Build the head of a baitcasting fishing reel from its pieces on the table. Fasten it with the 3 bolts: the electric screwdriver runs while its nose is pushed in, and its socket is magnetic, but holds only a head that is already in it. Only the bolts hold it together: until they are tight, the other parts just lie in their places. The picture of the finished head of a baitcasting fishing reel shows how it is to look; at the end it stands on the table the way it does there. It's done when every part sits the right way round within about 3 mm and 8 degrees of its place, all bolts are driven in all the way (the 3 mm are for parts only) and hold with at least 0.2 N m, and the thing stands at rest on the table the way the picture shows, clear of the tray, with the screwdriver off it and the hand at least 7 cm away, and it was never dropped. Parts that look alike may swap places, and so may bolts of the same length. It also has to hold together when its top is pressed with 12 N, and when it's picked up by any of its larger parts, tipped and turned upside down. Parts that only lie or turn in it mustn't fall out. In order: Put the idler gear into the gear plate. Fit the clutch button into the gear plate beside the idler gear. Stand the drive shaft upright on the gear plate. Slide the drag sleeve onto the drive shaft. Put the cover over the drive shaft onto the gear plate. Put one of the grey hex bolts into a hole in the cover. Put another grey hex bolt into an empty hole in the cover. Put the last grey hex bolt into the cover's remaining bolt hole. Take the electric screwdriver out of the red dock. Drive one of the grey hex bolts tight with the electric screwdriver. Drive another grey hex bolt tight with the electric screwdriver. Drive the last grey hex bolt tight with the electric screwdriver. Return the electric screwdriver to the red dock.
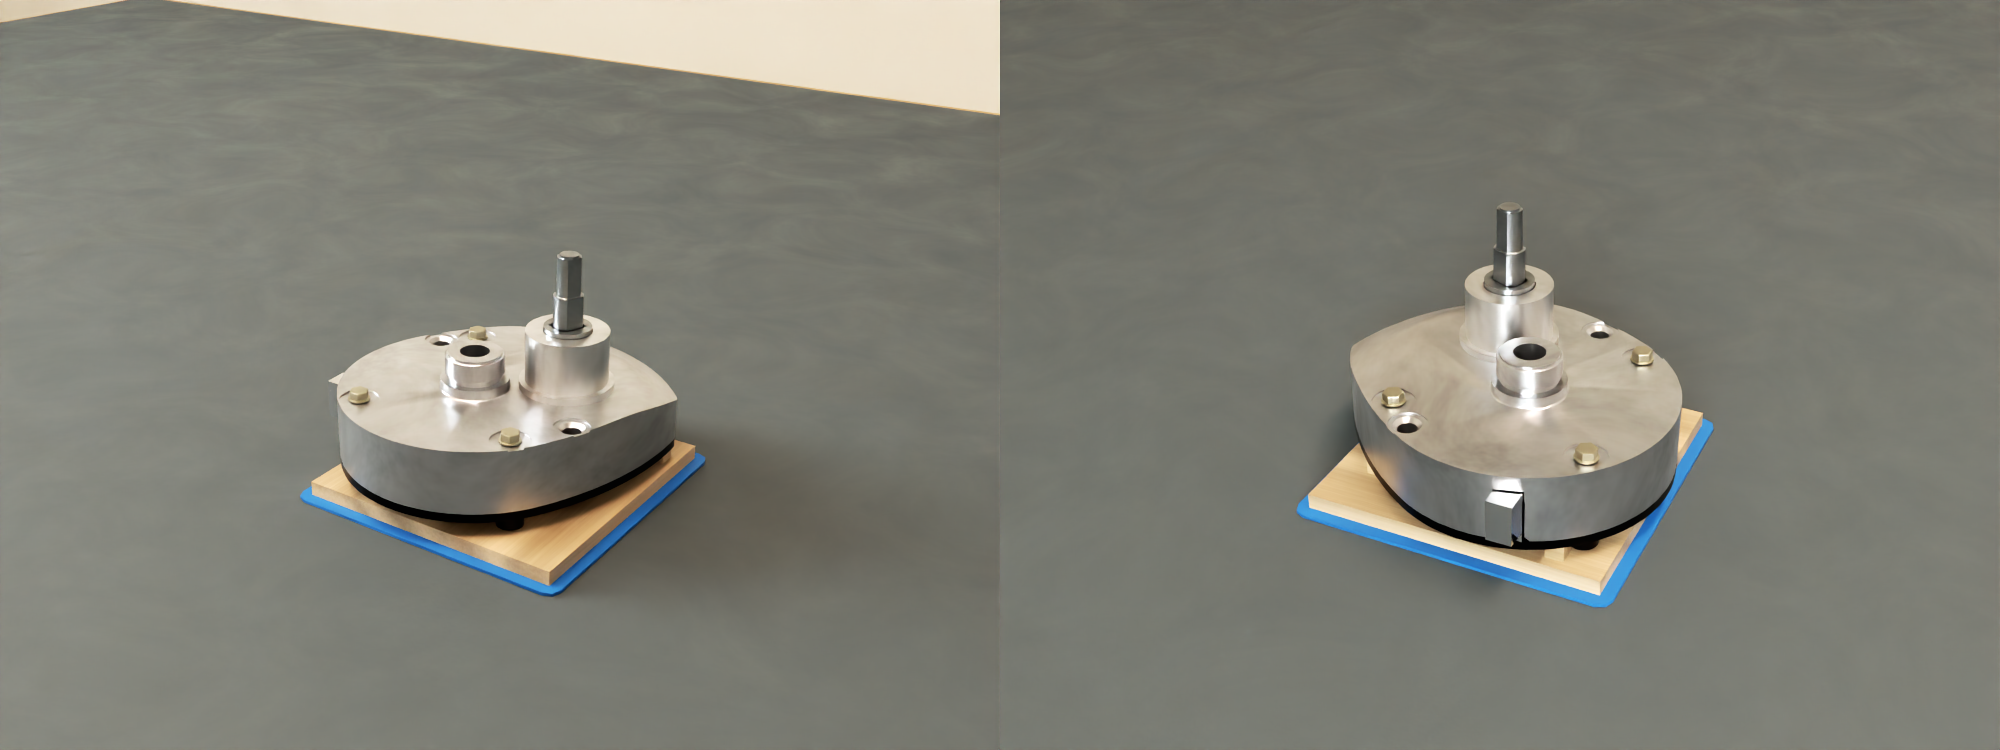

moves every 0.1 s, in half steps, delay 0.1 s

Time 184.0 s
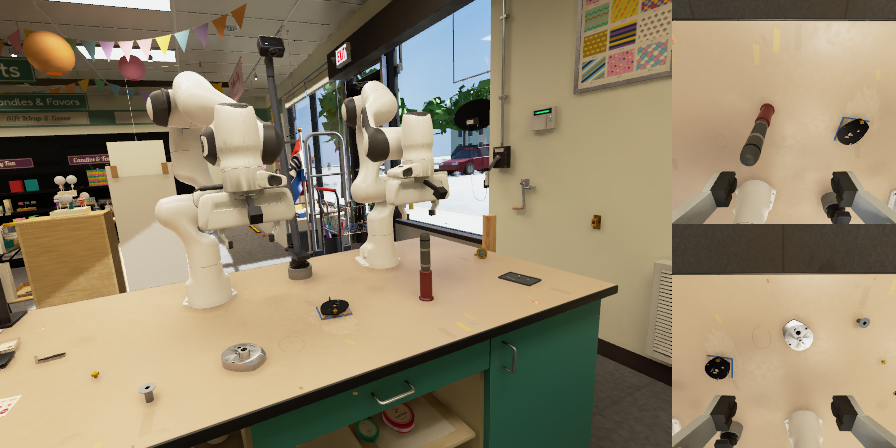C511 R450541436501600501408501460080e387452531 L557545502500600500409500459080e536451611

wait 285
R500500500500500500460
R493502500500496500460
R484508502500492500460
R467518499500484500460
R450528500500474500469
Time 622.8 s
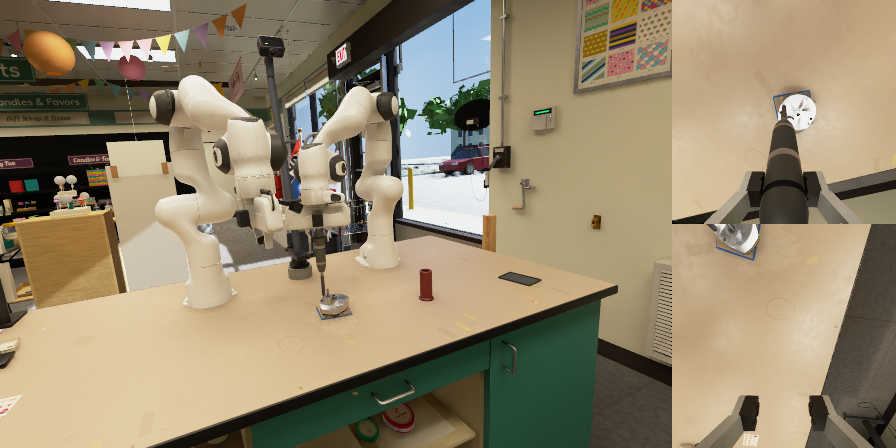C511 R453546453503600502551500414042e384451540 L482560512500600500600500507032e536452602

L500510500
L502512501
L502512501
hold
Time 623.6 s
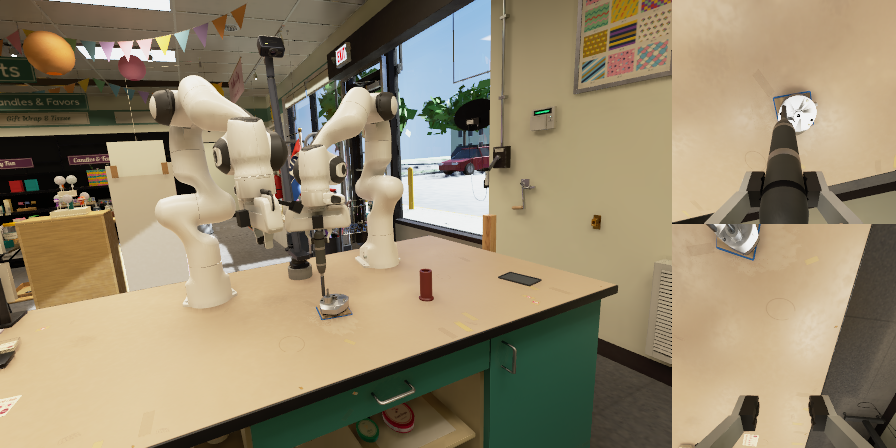C511 R453546453503600502551500414042e384451540 L482562512500600500600500507032e535452602

hold
L502508501
hold
L502508501
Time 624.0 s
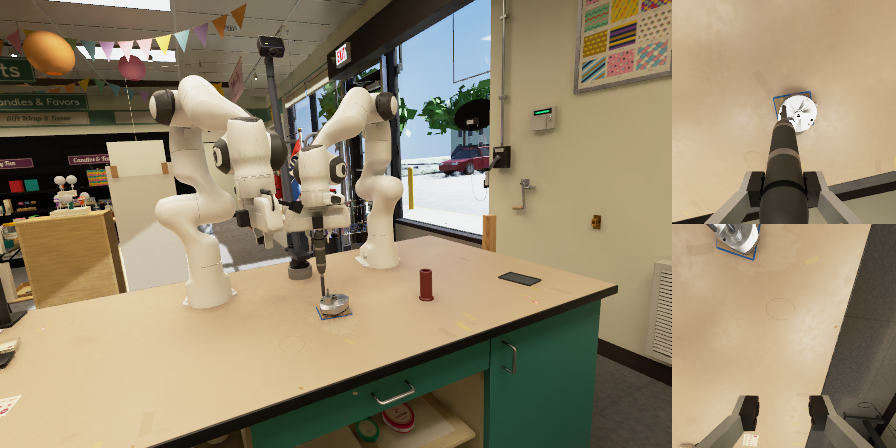C511 R453546453503600502551500414042e384451540 L482562512500600500600500507032e535452601

L500508500
hold
L502510501
hold
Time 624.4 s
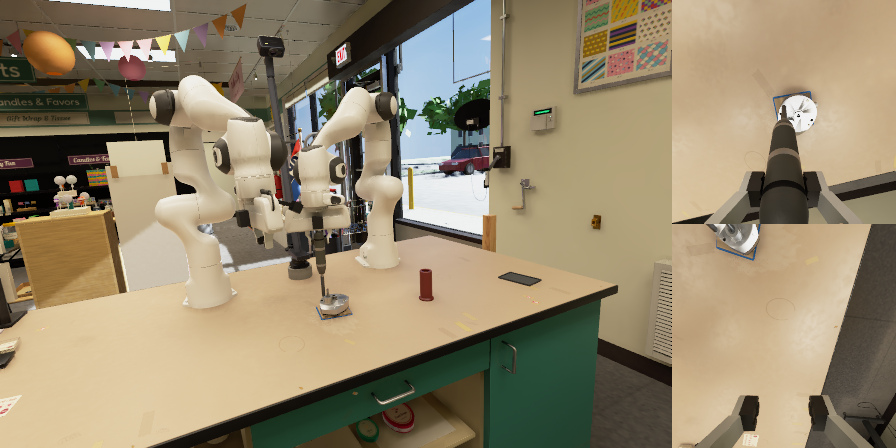C511 R453546453503600502551500414042e384451540 L482562512500600500600500507032e535452601

L502508501
hold
L502510501
hold
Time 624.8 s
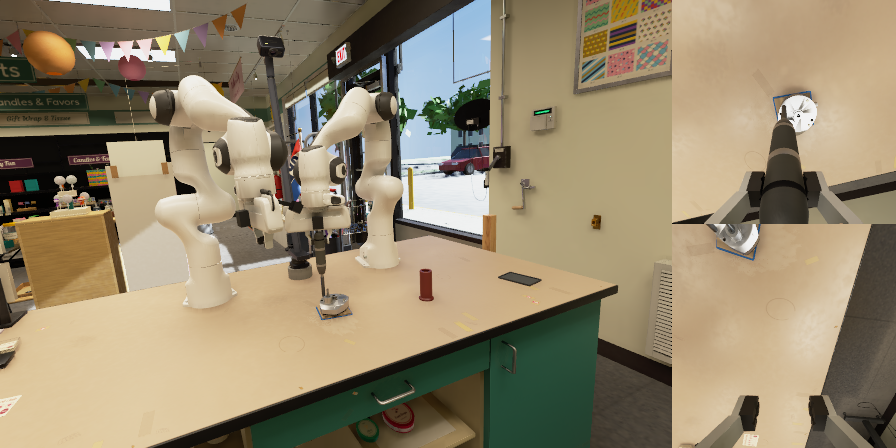C511 R453546453503600502551500414042e384451540 L482562512500600500600500507032e535452601

L501510503
hold
hold
hold
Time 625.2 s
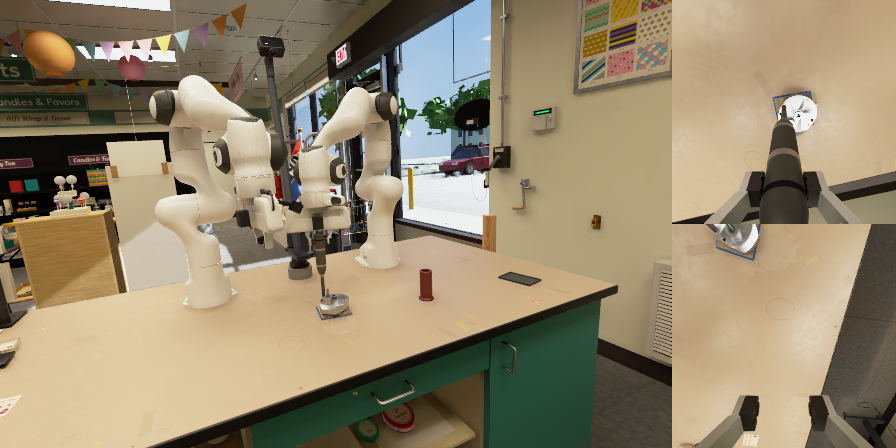C511 R453546453503600502551500414042e384451540 L482562512500600500600500507032e535452601

hold
hold
L502510501
hold
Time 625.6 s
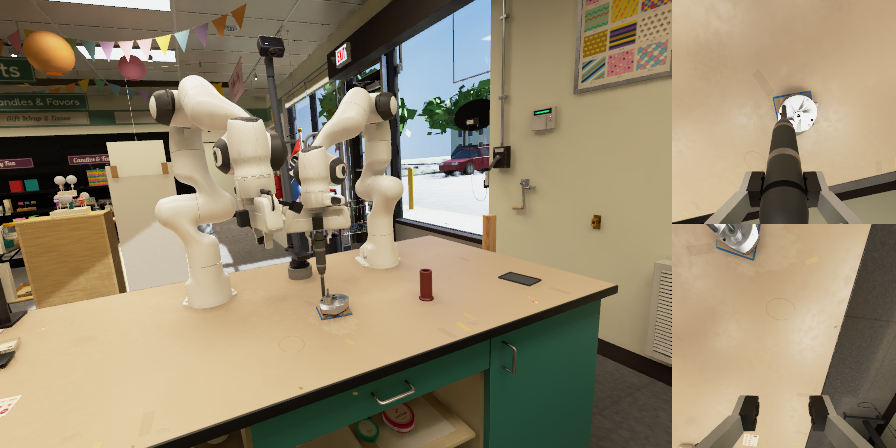C511 R453546453503600502551500414042e384451540 L482562512500600500600500507032e535452601

hold
L501510503
hold
hold
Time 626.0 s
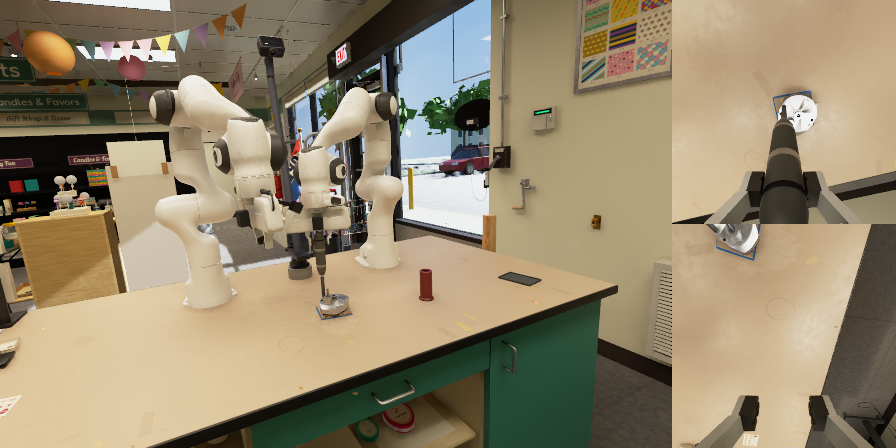C511 R453546453503600502551500414042e384451540 L482563512500600500600500507032e534452601

L501512503
hold
L501510503
hold
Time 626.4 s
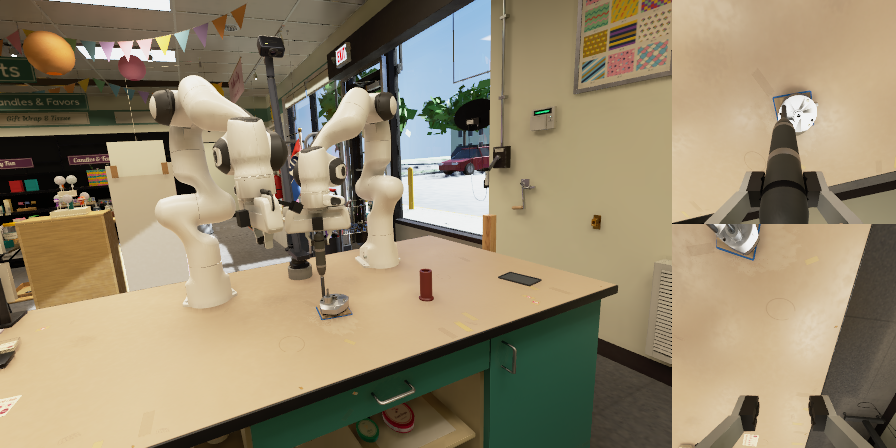C511 R453546453503600502551500414042e384451540 L482563512500600500600500507032e534452601

hold
hold
hold
L502510501
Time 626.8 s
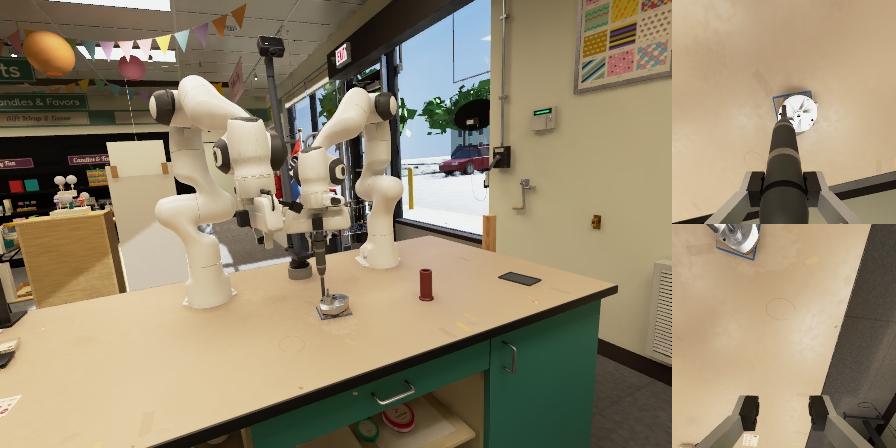C511 R453546453503600502551500414042e384451540 L482563512500600500600500507032e534452601

hold
hold
hold
hold
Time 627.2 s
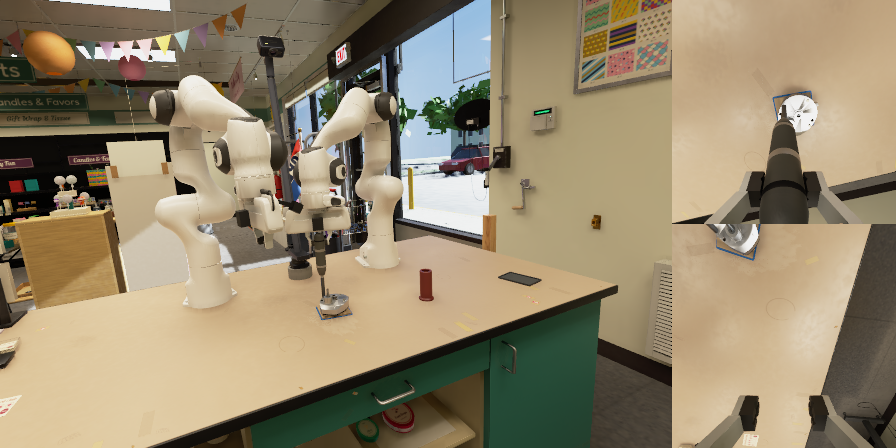C511 R453546453503600502551500414042e384451540 L482563512500600500600500507032e534452601

hold
L501510503
hold
hold
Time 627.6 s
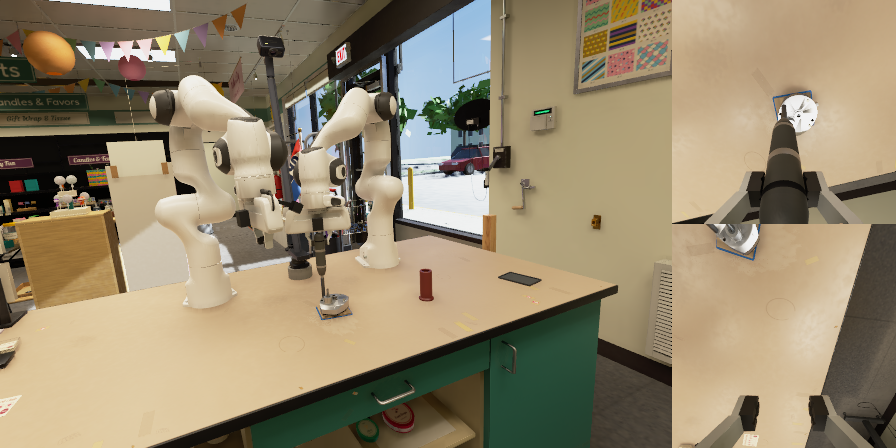C511 R453546453503600502551500414042e384451540 L482563512500600500600500507032e534452601

hold
hold
hold
L501510503
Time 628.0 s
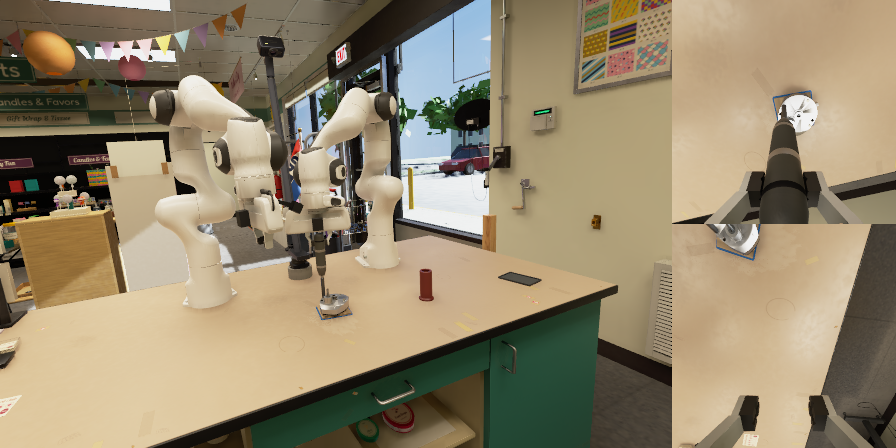C511 R453546453503600502551500414042e384451540 L482563512500600500600500507032e534452601

hold
hold
hold
L501510503
